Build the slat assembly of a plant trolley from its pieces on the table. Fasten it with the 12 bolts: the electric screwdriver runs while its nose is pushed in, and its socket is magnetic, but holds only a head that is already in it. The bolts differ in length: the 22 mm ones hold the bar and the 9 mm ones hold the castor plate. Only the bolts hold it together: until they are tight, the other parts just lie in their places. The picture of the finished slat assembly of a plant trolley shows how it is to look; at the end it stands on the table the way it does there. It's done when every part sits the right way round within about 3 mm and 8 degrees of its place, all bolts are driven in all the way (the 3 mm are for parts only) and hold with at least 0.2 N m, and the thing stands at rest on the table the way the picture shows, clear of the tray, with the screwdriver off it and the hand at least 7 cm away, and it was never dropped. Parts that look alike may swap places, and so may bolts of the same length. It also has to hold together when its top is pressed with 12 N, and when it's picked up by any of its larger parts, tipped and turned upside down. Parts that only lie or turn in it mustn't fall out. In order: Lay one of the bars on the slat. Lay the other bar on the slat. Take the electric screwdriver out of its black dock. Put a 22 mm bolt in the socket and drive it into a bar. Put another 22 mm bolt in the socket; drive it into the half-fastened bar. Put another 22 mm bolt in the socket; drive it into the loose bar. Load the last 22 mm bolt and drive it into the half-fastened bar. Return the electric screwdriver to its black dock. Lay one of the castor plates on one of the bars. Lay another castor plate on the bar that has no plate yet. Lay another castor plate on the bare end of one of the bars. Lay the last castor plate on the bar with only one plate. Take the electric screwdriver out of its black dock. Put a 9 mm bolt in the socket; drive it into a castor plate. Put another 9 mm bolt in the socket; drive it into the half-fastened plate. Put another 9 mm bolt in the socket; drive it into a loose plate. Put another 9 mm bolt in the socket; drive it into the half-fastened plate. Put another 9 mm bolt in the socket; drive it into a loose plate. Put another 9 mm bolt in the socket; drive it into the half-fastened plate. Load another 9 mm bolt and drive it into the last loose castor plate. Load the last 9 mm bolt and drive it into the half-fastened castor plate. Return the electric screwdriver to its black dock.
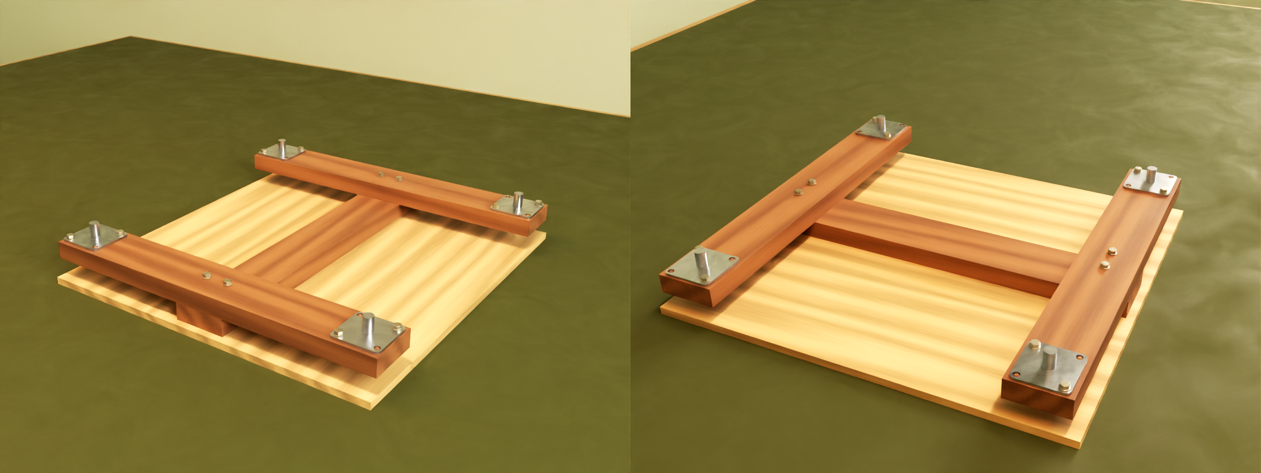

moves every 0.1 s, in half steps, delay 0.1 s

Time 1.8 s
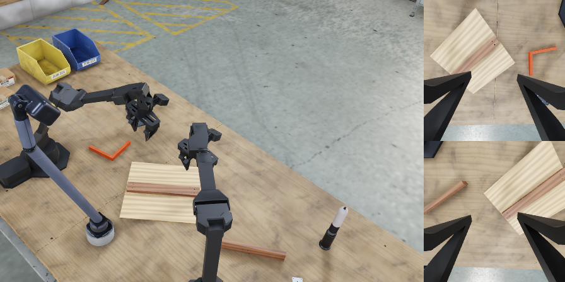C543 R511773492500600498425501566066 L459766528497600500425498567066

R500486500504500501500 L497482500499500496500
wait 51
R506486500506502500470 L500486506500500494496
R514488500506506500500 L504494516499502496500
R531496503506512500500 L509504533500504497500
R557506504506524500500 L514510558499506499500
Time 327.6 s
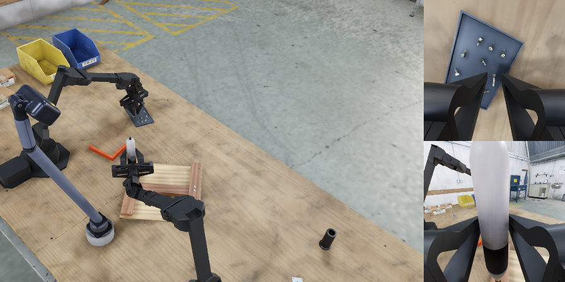C543 R449780524480501598598506520032 L437829631502600499439501420020

L498492507
L498496507
L498502507
L498508507
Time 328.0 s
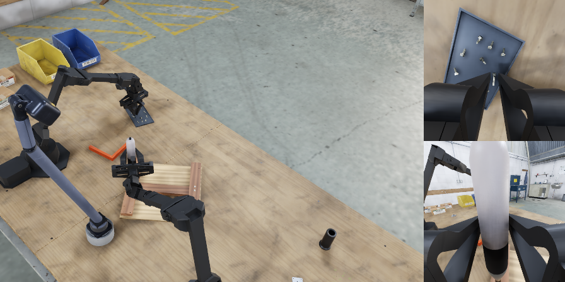C543 R449780524480501598598506520032 L436829631501600500439500421011

L497514506
L497516506
L497516506
L497512506501500499500
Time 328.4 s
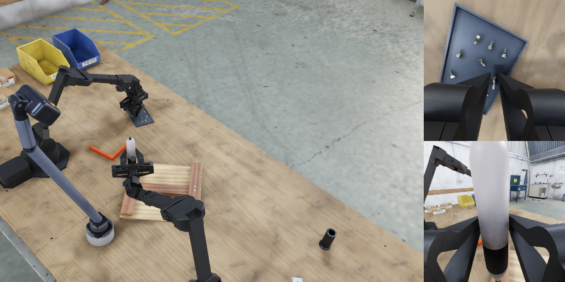C543 R449780524480501598598506520032 L436833631501600500439500421011

L497510506
L497504506501500499489
L497502506
L499502504
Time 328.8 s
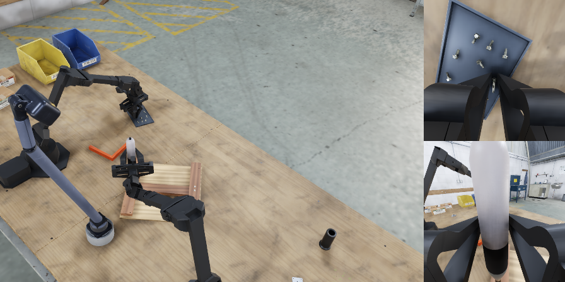C543 R449780524480501598598506520032 L436834631501600500439501421006

L499502504
hold
L499498504501500499500
L501490507503500497500
L507476510506500494500
L511472512
L513478507504500496500
L517482506
L522480509
L524482510
L524484510
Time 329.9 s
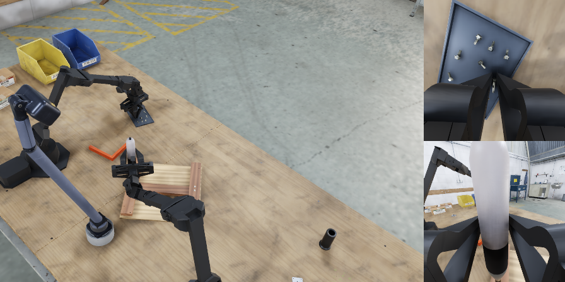C543 R449780524480501598598506520032 L437834631502600500439501421006

L522486512
hold
L517486509503500497515
L514488506503500497507
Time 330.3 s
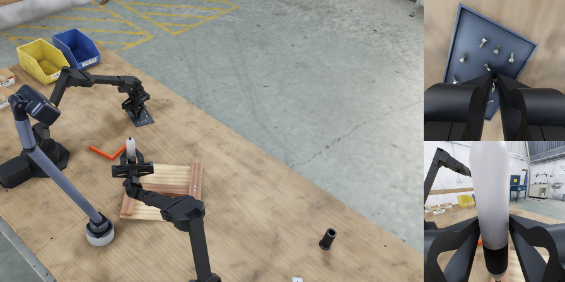C543 R449780524480501598598506520032 L438834632501600500439501421006

L517484506
L517472506504500493500
R494468497 L518462507506500492500
R492470497 L518456507
R490470496 L518450507
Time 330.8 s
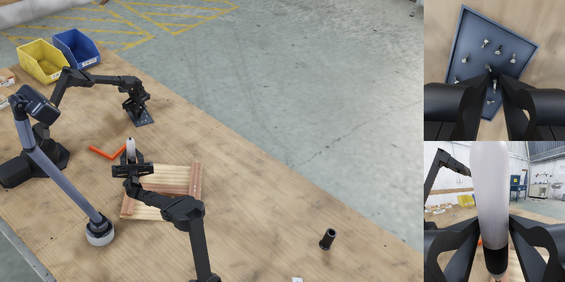C543 R449781524480501598598506520032 L439834632501600500440501420013

R490472493 L518444507
R490472493 L518442507
R492472494 L517442509
L517446509
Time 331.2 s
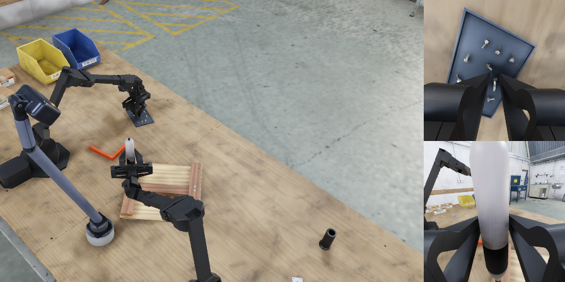C543 R448781523480501598598505520032 L439832632501600499439500420013

hold
hold
hold
hold
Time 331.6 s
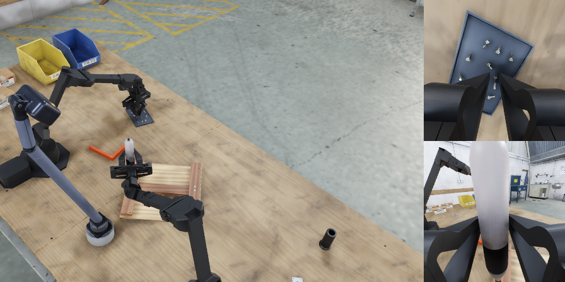C543 R448781523480501598598506520032 L439831632501600499439500420013

hold
hold
hold
hold
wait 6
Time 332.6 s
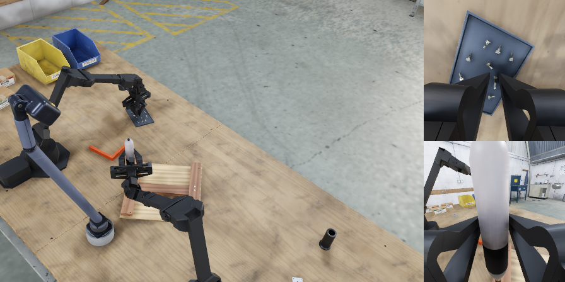C543 R448781523480501598598505520032 L439831632501600499439500420013

hold
L513458510509500492507
R496470499 L503458514507500493500
L491460517506500494500
R494472497 L484458521
R496472496 L480458525
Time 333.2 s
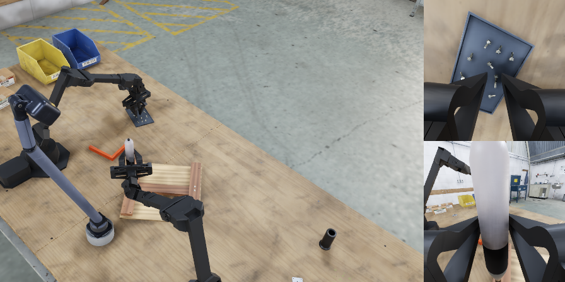C543 R448781523480501598598506520032 L439830633502600500439501421020

R494474494 L481458524
L485460520
R497476494 L491462514
R497478494
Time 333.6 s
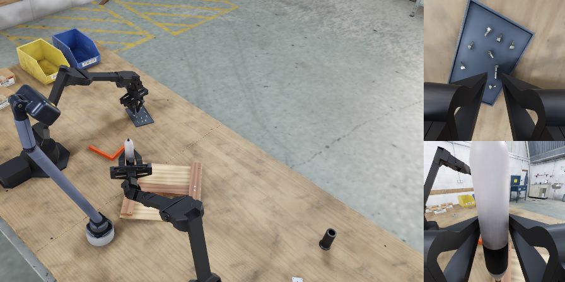C543 R448781523480501598598505520032 L436829635501600500439501420020

R497478497 L501470507
R497480497 L504474507
hold
R497478497
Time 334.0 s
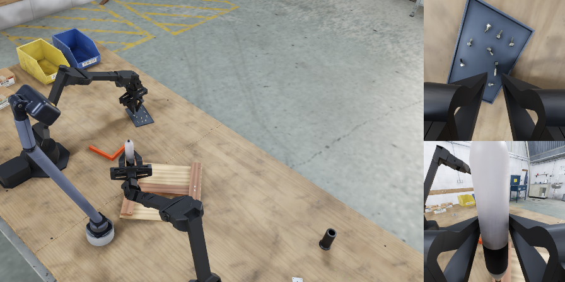C543 R448783523480501598598506520032 L435829636502600500439501420020

R494478497
hold
R494476497
R494474497
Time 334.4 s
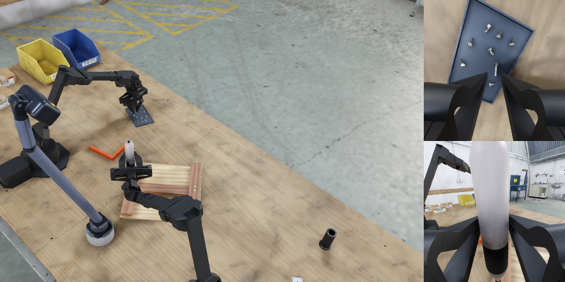C543 R448783523480501598598506520032 L435829636502600500439501420020

R494474497
hold
hold
hold
hold
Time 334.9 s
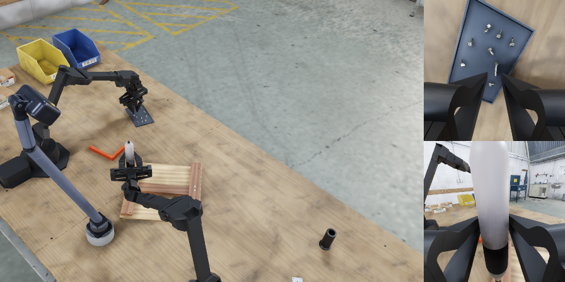C543 R448784523480501598598506520032 L435829636502600500439501420020

hold
hold
hold
hold
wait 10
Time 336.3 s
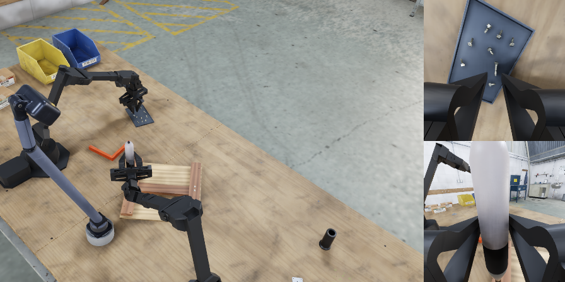C543 R448784523480501598598506520032 L435829636502600500439501420020

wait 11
L504474507504502496489
R494472500 L503480506
R494474500 L499490504503500497500
R494476500 L497498503501500499500
